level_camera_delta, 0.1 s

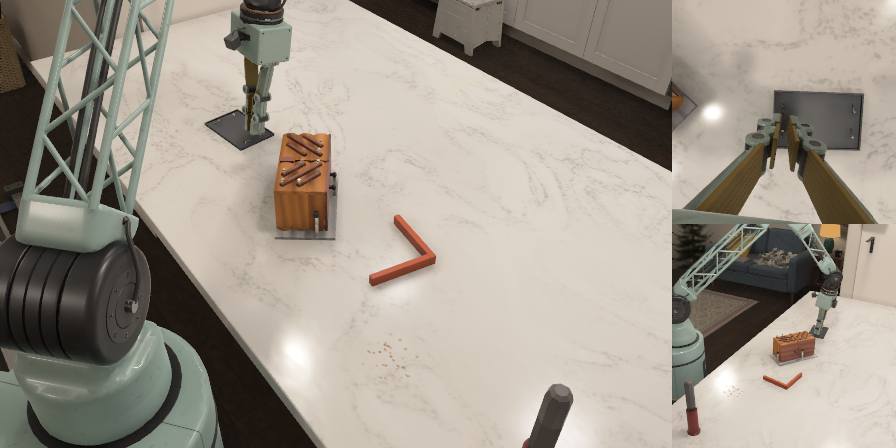R -185 778 1265, -13 99 -9, -59 -1 81, 11. Base. Camera 822, 0 65 76, 100 0 0

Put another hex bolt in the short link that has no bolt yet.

R500507500500502500500 B500500500
